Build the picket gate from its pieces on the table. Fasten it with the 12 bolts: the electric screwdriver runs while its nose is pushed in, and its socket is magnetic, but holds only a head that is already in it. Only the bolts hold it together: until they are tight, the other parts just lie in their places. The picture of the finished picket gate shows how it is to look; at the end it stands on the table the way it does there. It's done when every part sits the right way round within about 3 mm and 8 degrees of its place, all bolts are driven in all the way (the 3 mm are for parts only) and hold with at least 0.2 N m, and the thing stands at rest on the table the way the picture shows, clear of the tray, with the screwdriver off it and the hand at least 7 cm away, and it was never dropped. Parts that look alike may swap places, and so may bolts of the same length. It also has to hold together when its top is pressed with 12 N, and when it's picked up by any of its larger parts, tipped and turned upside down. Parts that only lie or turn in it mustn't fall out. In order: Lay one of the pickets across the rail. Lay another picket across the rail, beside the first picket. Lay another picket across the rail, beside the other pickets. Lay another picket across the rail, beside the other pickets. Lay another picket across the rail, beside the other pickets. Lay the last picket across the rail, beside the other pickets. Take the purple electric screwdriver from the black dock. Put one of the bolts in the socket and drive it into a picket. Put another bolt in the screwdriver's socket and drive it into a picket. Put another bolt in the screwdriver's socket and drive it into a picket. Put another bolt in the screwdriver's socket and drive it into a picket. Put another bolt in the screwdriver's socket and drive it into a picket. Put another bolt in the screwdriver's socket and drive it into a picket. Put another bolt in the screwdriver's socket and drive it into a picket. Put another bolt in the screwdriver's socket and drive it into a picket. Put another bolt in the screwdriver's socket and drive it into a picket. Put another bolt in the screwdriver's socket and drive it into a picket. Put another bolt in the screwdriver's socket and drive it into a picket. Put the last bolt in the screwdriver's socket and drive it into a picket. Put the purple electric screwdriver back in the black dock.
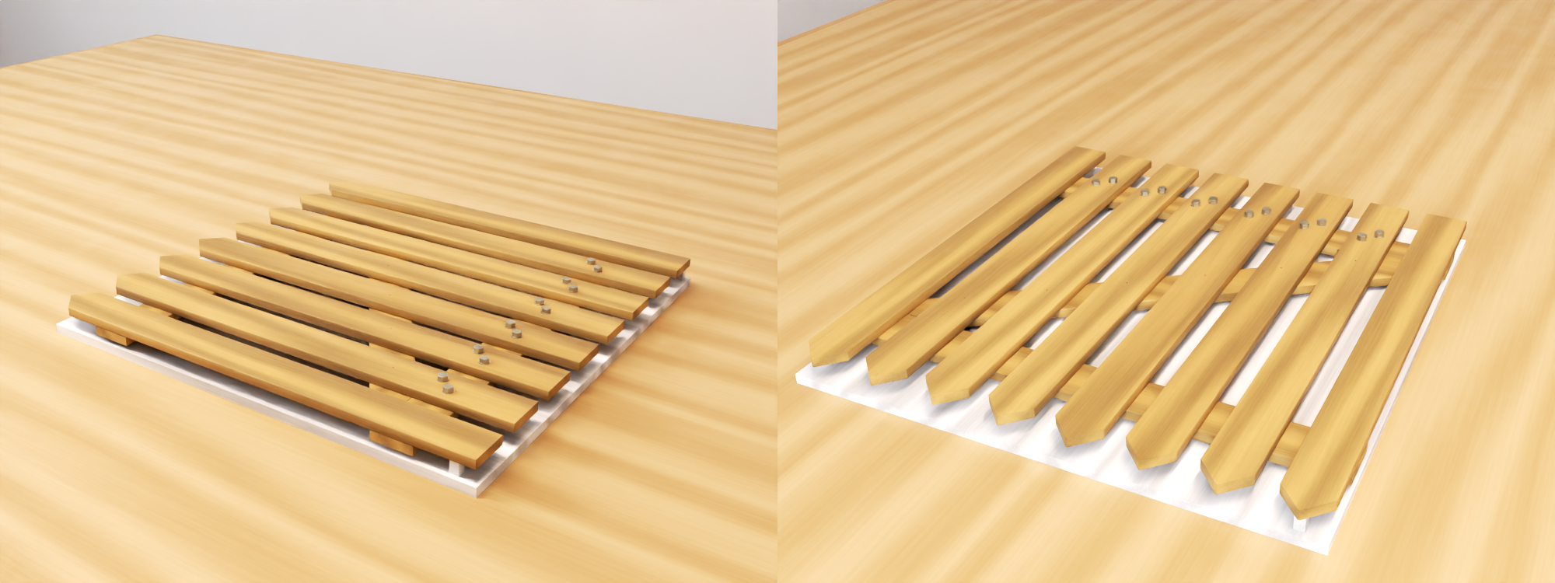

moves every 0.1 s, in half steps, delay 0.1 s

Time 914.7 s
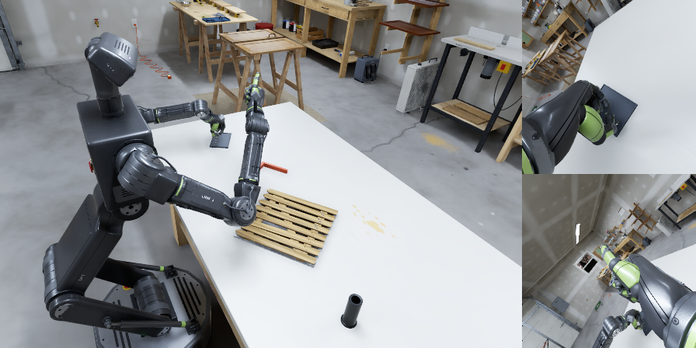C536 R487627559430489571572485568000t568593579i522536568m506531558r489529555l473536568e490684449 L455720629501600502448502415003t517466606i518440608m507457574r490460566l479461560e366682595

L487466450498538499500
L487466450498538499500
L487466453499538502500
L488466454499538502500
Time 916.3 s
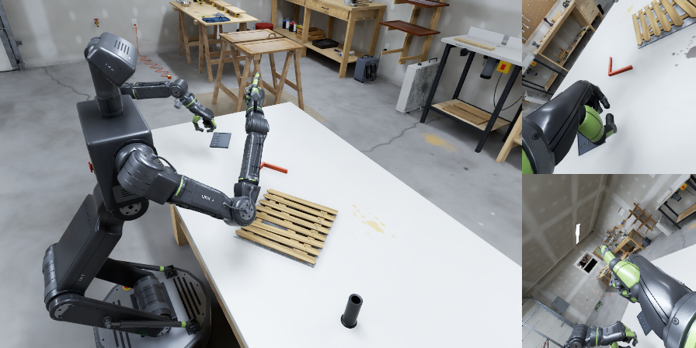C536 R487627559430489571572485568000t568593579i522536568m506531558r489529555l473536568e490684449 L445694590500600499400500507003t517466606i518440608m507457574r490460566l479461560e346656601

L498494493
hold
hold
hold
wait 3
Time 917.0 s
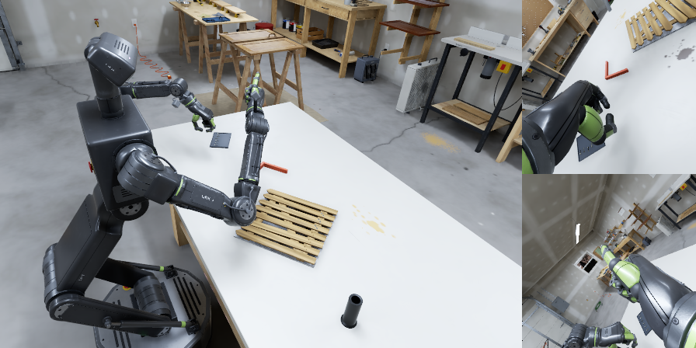C536 R487627559430489571572485568000t568593579i522536568m506531558r489529555l473536568e490684449 L445693589500600499401500512003t517466606i518440608m507457574r490460566l479461560e347655601

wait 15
L498498499t500496501i500504500
L499504507500494500500t501498500i501502499m500500499r500500499l500500499
L499510517500488500500m500500498r500500498l500500498
L501522534500480500500t500499499i500501499m500500497r500500497l500500497
L502532548501472498500m500500497
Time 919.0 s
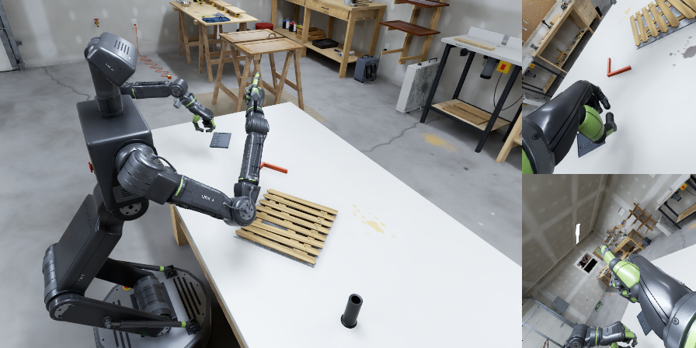C536 R487627559430489571572485568000t568593579i522536568m506531558r489529555l473536568e490684449 L445695592500600499400500506000t518464606i519442607m507457573r490460564l478461558e346655601

L501538558501466498500r500499498
L502540564501464498500m500500498
L504540565501462498500
L501542565501462498500
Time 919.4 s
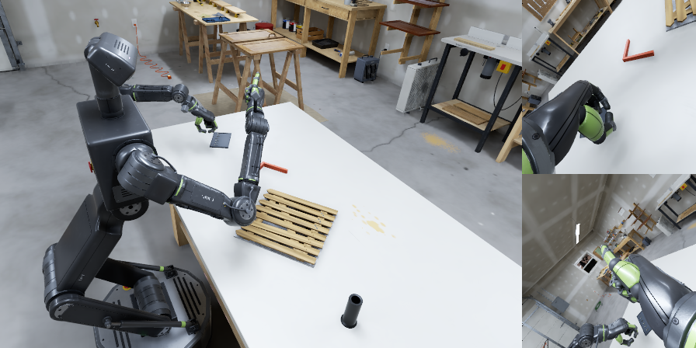C536 R487627559430489571572485568000t568593579i522536568m506531558r489529555l473536568e490684449 L446705607501600499403501477000t517463605i519443607m507456569r490459562l478461556e345658600

L502542564503464500500i500501500l501499499
L504542565503464500500
L504540565501462498500
L502540564501462498500
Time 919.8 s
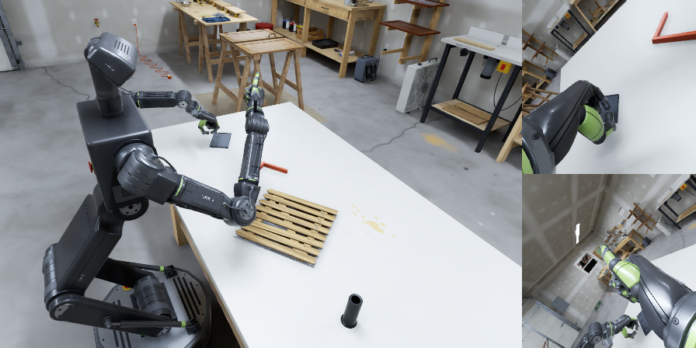C536 R487627559430489571572485568000t568593579i522536568m506531558r489529555l473536568e490684449 L446715622501600500413501451000t517463605i519444607m507457569r490459562l479460556e348666599

L502540564503462500500t500499500
L503538562503462500500
L505538563501462498500
L505538563501464498500i500501500
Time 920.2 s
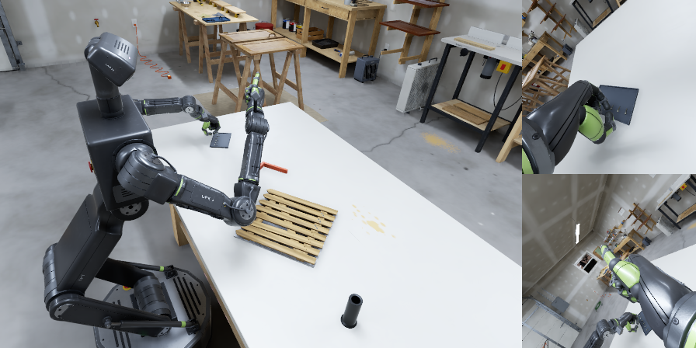C536 R487627559430489571572485568000t568593579i522536568m506531558r489529555l473536568e490684449 L447724636502600500430502429000t517462605i519444607m507457569r490459562l479460556e355675597

L505538561503466500500
L504534555503468500500
L504526539503474500500
L503518525503484500500
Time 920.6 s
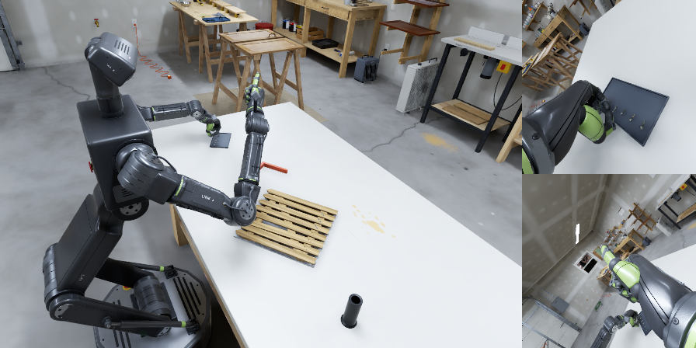C536 R487627559430489571572485568000t568593579i522536568m506531558r489529555l473536568e490684449 L448731648502600501447502416000t517462605i519444607m507457569r490459562l479460556e362680595

L501508511503492500500t500499500
L499502502
L500500497
Lt500501501i500499501m500501504r500502503l500502503
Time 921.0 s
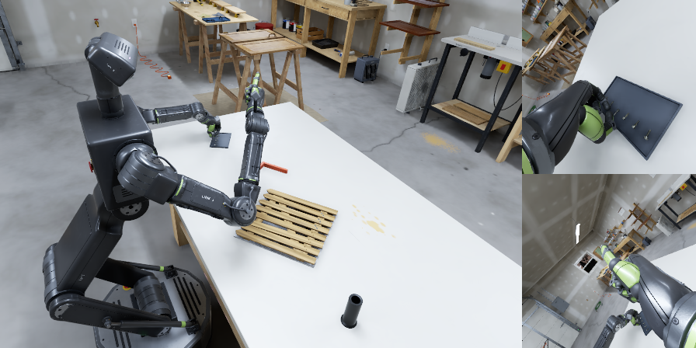C536 R487627559430489571572485568000t568593579i522536568m506531558r489529555l473536568e490684449 L448734650502600502451503413000t517462606i519444607m507457569r490459562l479460556e365682594

L500498497t500501501
Lr500501503
Lm499499502l500500501
Lr500499501l500499501
hold
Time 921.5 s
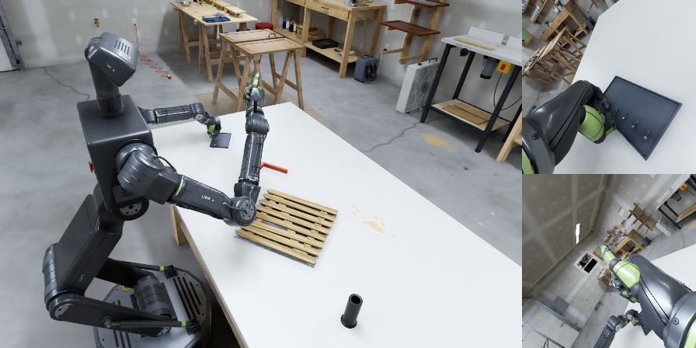C536 R487627559430489571572485568000t568593579i522536568m506531558r489529555l473536568e490684449 L448734650502600502451503413000t517462606i519443608m506457574r490460565l479462559e365683594

L498498499
hold
hold
L500496497
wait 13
Lt500495500i500505500
L502496494
L505496491i500505500
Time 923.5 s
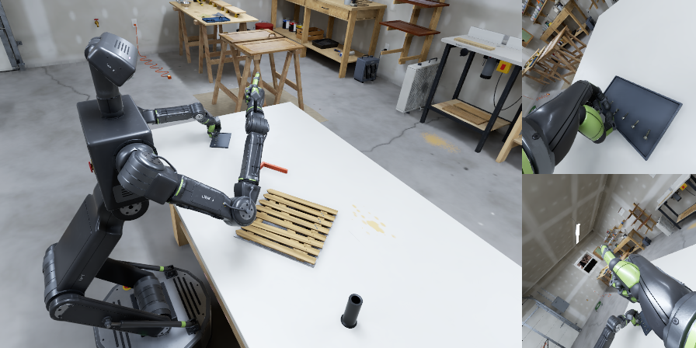C536 R487627559430489571572485568000t568593579i522536568m506531558r489529555l473536568e490684449 L448734650502600503451503413000t517460607i519445608m506457574r490460566l479461559e365683594

L505498488t500499499i500502499
L505498488t501498498i501503498m500500498r500500498l500500498
L505498488m500500497r500500497
L506496489t500498499l501500498
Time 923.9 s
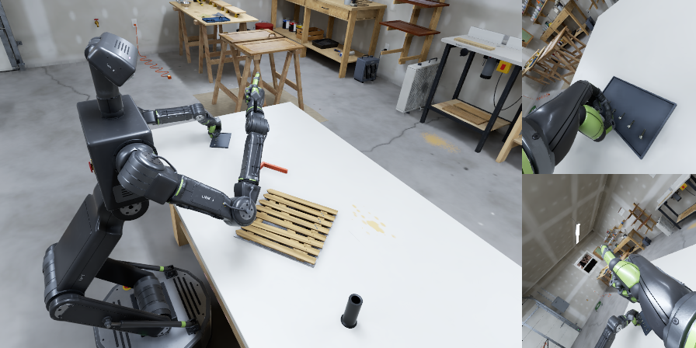C536 R487627559430489571572485568000t568593579i522536568m506531558r489529555l473536568e490684449 L449734649502600503451503413000t517459606i519447608m506457573r490460565l478461559e366683594

L505500491i500502499m500500498r500499498l501499498
L502504494
L500506497m500500499
L498504499r500500499
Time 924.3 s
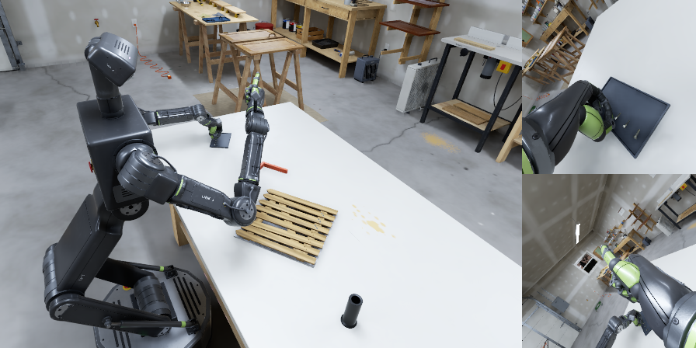C536 R487627559430489571572485568000t568593579i522536568m506531558r489529555l473536568e490684449 L450735647502600503451503413000t517459606i519447608m506457570r490459562l479460556e366684593

L500496497
L498496496m500500499
hold
hold
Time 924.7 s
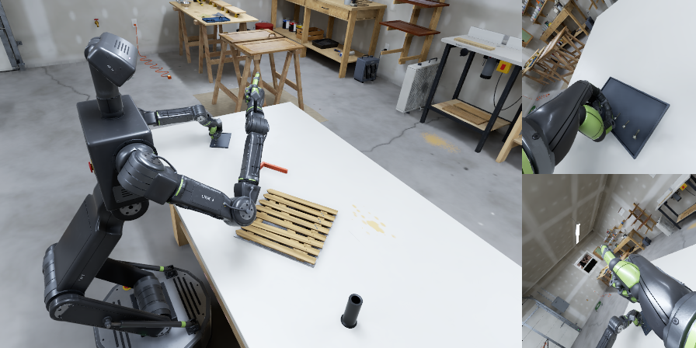C536 R487627559430489571572485568000t568593579i522536568m506531558r489529555l473536568e490684449 L450735647502600503451503413000t517459606i519447608m506457570r490459562l479460556e366684593

hold
hold
hold
L498498499
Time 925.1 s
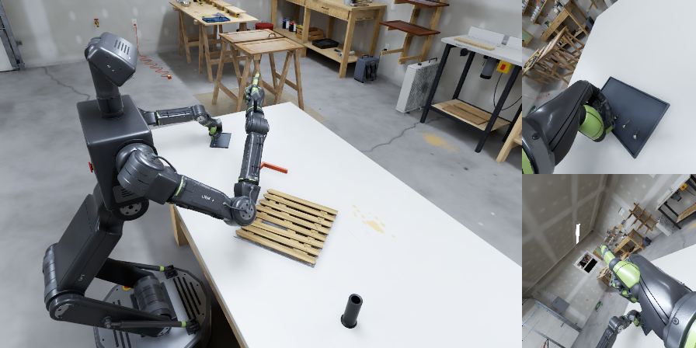C536 R487627559430489571572485568000t568593579i522536568m506531558r489529555l473536568e490684449 L450735647502600503451503413000t517459606i519447608m506457569r490459562l479460556e366684593

hold
L501498498
L504500498
L510500498
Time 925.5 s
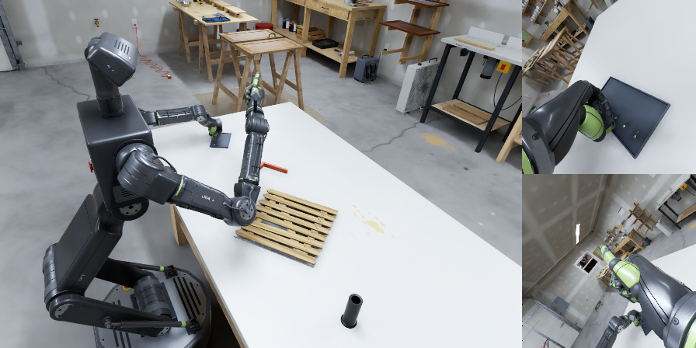C536 R487627559430489571572485568000t568593579i522536568m506531558r489529555l473536568e490684449 L450735647502600503451503413000t517459606i519447608m506457569r490459562l479460556e366684593

L513498497
L515498497
L517496498
L518496497
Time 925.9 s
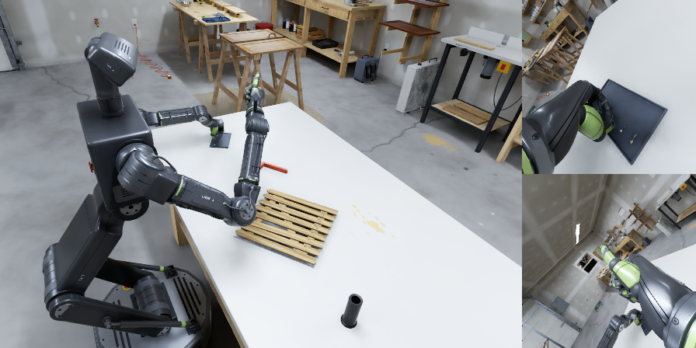C536 R487627559430489571572485568000t568593579i522536568m506531558r489529555l473536568e490684449 L453736647502600502451503413000t517459606i519447608m506457569r490459562l479460556e370685593

L517496498
L517494498
L515492497
L511490496
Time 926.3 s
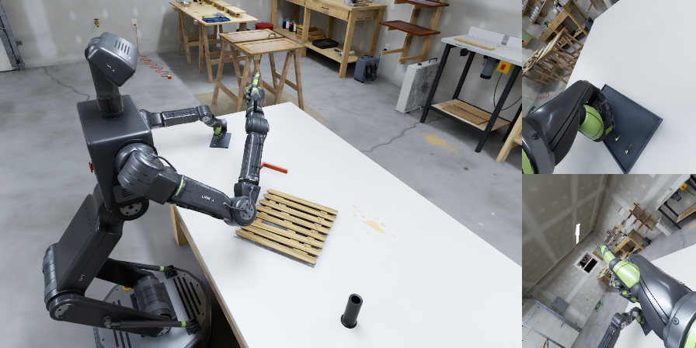C536 R487627559430489571572485568000t568593579i522536568m506531558r489529555l473536568e490684449 L457735647502600502451503413000t517459606i519447608m506457569r490459562l479460556e374686593

L505480491500504500500t500500499i500500499m500500501r500500501
L498470480500510500500t500504500i499496500m500500502r500500502l500500502
L489462466500520500500t500507500i499493500m500500505r500501503l500501503
L487458450500528500500t500507500i499493500m500501503r500501503
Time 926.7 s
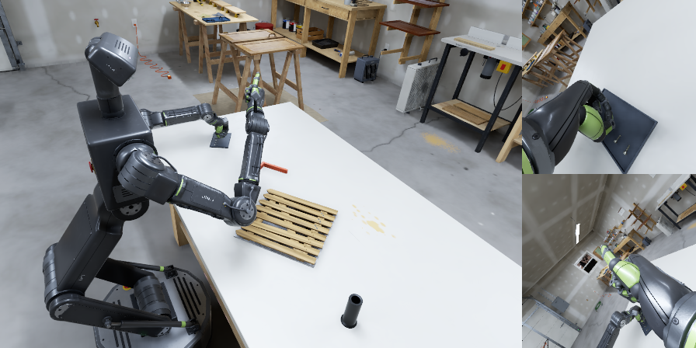C536 R488627559430489571572485568000t568593579i522536568m506531558r489529555l473536568e490684449 L458732646502600502448503414000t517460606i519446608m506457570r490459563l479460556e373685593

L483456439499534502500m500500502r500500502
L484456435499536502500m500499501l500500501
L484456435499538502500m500499501r500500501
L484454435497538500500
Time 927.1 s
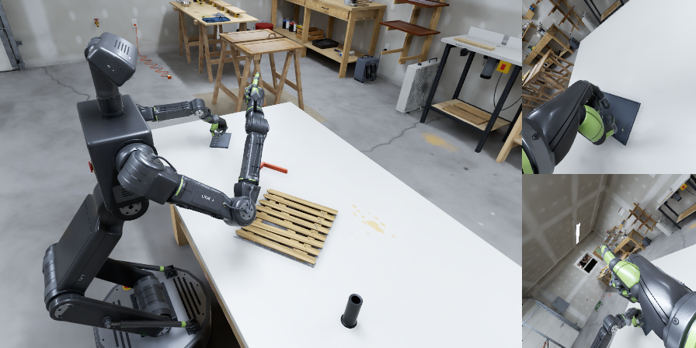C536 R487627559430489571572485568000t568593579i522536568m506531558r489529555l473536568e490684449 L455724634502600502430503429003t517467606i518439608m506457574r490460566l479461559e363680596

L483454432497538500500
L483454432499536502500
L484454435499536502500
L484456435499538502500
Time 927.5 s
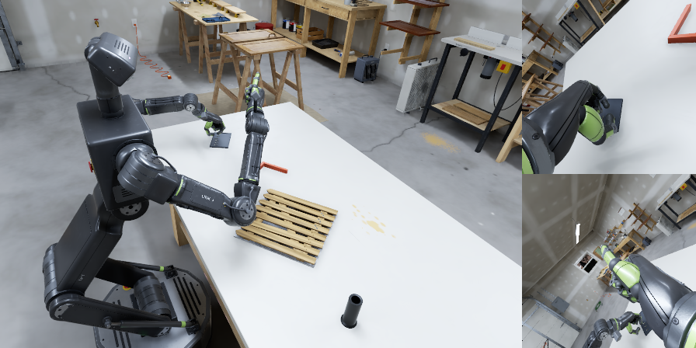C536 R487627559430489571572485568000t568593579i522536568m506531558r489529555l473536568e490684449 L452714620501600501413502451004t517467606i518439608m506456574r490460566l479461559e354672598

L484456435497538500500
L484454435497538500500
L484454435499536502500
L482454434499536502500
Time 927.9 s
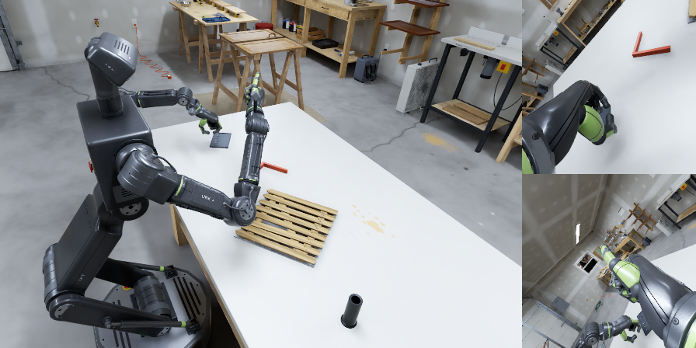C536 R487627559430489571572485568000t568593579i522536568m506531558r489529555l473536568e490684449 L449705606501600500403501477004t517467606i518439608m506456574r490460566l479461559e349663600

L482454436499536502500
L484456440499534502500
L488466451499526502500
L492478465497518500500
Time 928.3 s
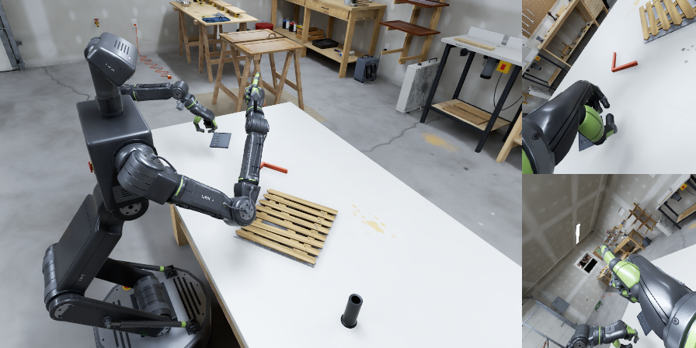C536 R487627559430489571572485568000t568593579i522536568m506531558r489529555l473536568e490684449 L445695592500600500400500505004t517467606i518439608m506456574r490460566l479461559e346656601

L497488482498510499500
L498494493500504500500
hold
hold
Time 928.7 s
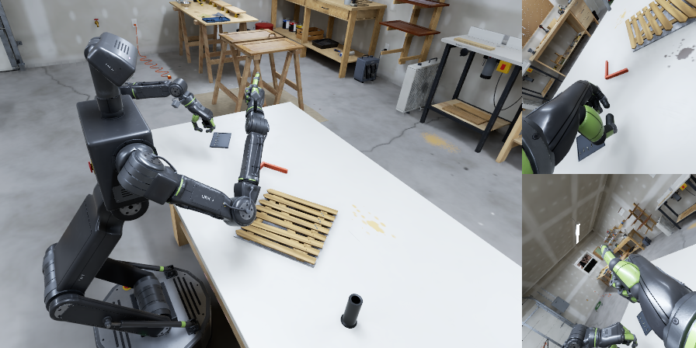C536 R487627559430489571572485568000t568593579i522536568m506531558r489529555l473536568e490684449 L445694589499600499401499512004t517467606i518439608m506456574r490460566l479461559e346656601

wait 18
L498498499t500496500i500505500
L499502507500496500500t500499500i500502500m500500499r500500499
L500510518500490500500t500499500i500501499m500500498r500500498l500500498
L502522535501480498500t500499500i500501499m500500497r500500497
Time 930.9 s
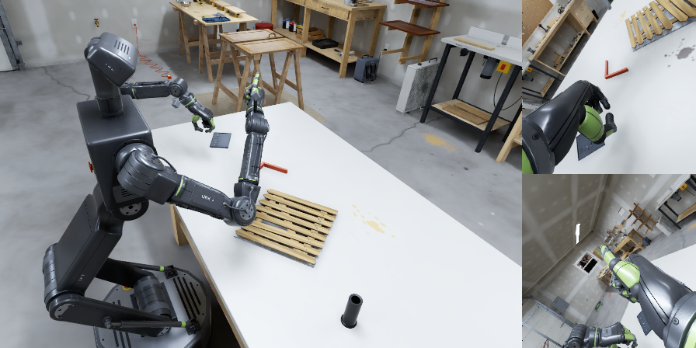C536 R487627559430489571572485568000t568593579i522536568m506531558r489529555l473536568e490684449 L445694590499600499400499509001t517465606i518442608m506456574r490460566l479461559e346656601

L502532551501470498500m500500497l500500497
L502536561501466498500i500501500r500499498
L501540565501464498500m500500498
L502542564501464498500
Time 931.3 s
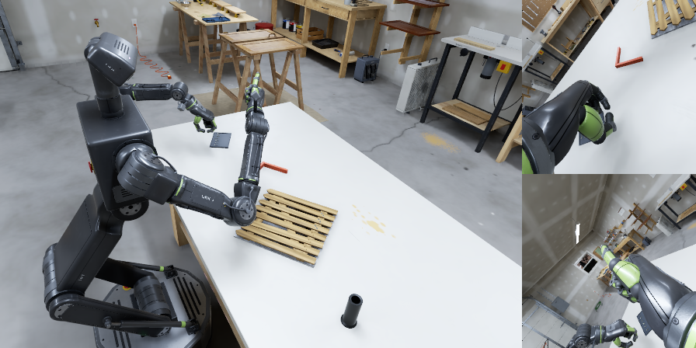C536 R487627559430489571572485568000t568593579i522536568m506531558r489529555l473536568e490684449 L445702602500600499401500488000t517464606i519443607m506456570r490459563l479461556e345657600

L504542565501464498500t500499500l500499500
L504540565501464498500i500501500r499500499
L504540565501464498500
L504540565503464500500
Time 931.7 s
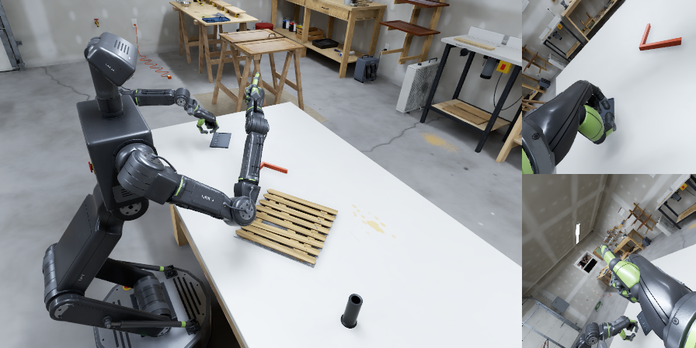C536 R487627559430489571572485568000t568593579i522536568m506531558r489529555l473536568e490684449 L446711617501600499408501462000t517463606i519443607m506456569r490459562l478460556e347664599

L504540565503464500500t500499500
L504540565503462500500i500501500
L504540565501462498500
L505538566501464498500
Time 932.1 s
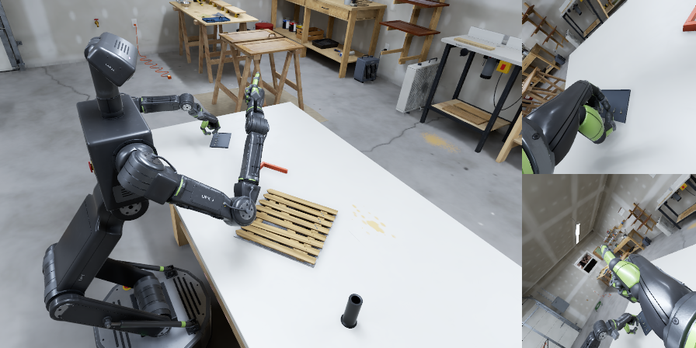C536 R487627559430489571572485568000t568593579i522536568m506531558r489529555l473536568e490684449 L447720630501600500420501441000t517463606i519443607m506456569r490459562l478460556e351671598

L504538565503464500500t500499500i500501500
L503538559503466500500
L504534552503470500500t500500501i500500501m500499503r500500502l500500502
L502524538503476500500
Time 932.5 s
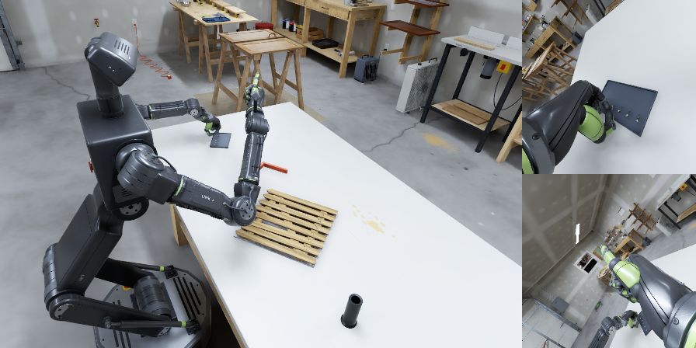C536 R487627559430489571572485568000t568593579i522536568m506531558r489529555l473536568e490684449 L447729644502600501438502422000t517462606i519444607m506456569r490459562l478460556e360679595

L501516524501484498500m500500502
L501506511m500500502r500500502l501500501
L500500503
L500500497m500500502
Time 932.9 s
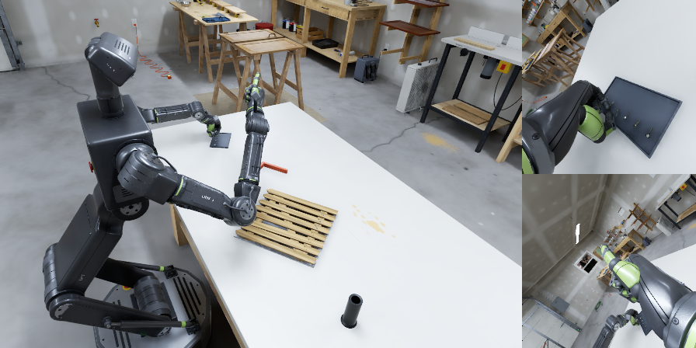C536 R487627559430489571572485568000t568593579i522536568m506531558r489529555l473536568e490684449 L448733651502600501448502415000t517462607i519444608m507456572r490459564l478460558e365682594

Lr500501501l500501501
L500500497
hold
Lt500500499
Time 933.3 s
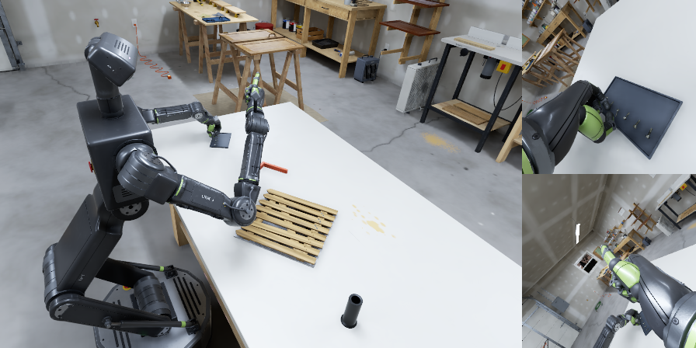C536 R487627559430489571572485568000t568593579i522536568m506531558r489529555l473536568e490684449 L448734651502600502448503415000t517462607i519444608m507456574r490460566l478461559e365683594

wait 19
Lt500496500i500505499
L501498496
L502498491t500496500
L505496488t500500499i500501500
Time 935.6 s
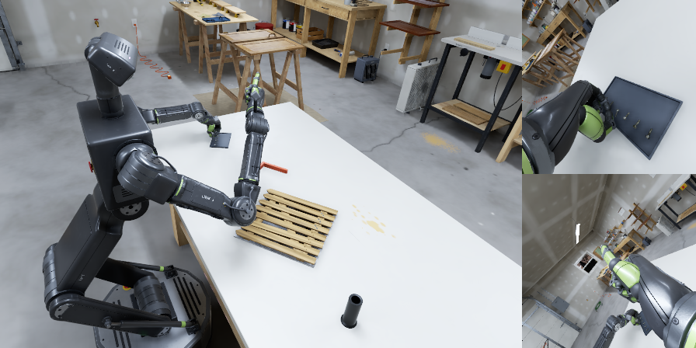C536 R487627559430489571572485568000t568593579i522536568m506531558r489529555l473536568e490684449 L448734650502600502448503415000t517460606i519447608m507456574r490460566l478461559e365683594

L505496488t501499499i501502499m500500498r500500498l501500499
L505498488m500500497l501500498
L505498488i500502499m500500497r500500497l501500498
L502500491m500500498r500499498l500499498
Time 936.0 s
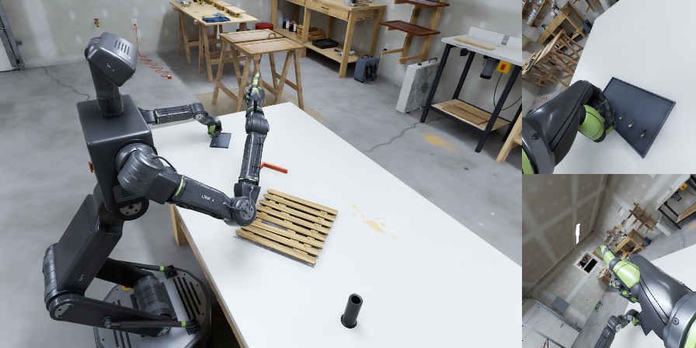C536 R487627559430489571572485568000t568593579i522536568m506531558r489529555l473536568e490684449 L449734649502600502448503415000t518460606i520448608m507456572r490460564l479461558e365683594

L501504496r500499498
L500506497m500500499
L500504497l500500499
L500504497
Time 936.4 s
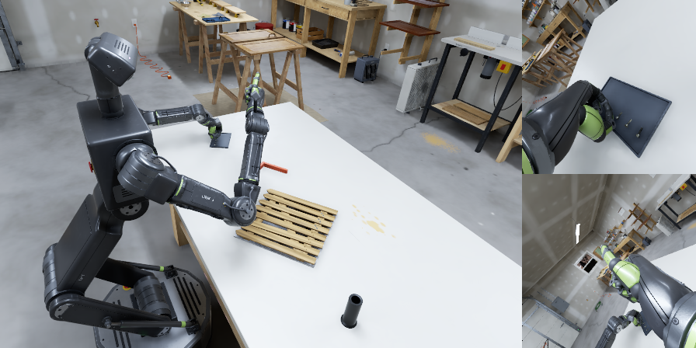C536 R487627559430489571572485568000t568593579i522536568m506531558r489529555l473536568e490684449 L450735648502600502448503415000t518460606i519448607m507456570r490459562l479460556e366684593

L500496497
hold
hold
hold
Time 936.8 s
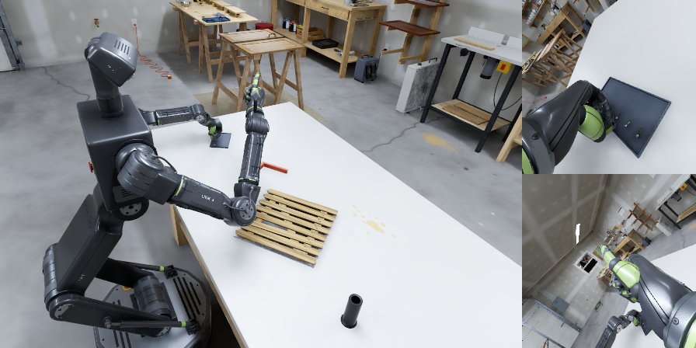C536 R487627559430489571572485568000t568593579i522536568m506531558r489529555l473536568e490684449 L450735648502600502448503415000t518460606i519448608m507456570r490459562l478460556e366684593

hold
hold
hold
hold
